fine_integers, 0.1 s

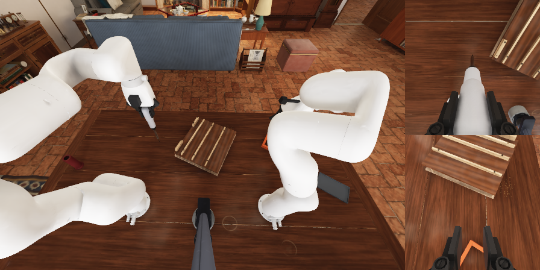R 415 -348 251, 0 64 -77, 100 1 0, 26. L 364 257 339, 0 -1 -100, 0 -100 1, 34. Camera -87 2 799, 59 2 -81, 3 -100 0
41545,-34799,25055,-18106,-18223,-6640,2621,36380,25653,33891,31365,43,17,3380

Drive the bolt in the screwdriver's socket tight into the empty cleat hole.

41540,-34800,25058,-18106,-18223,-6641,2622,35847,23137,33891,31370,74,20,0
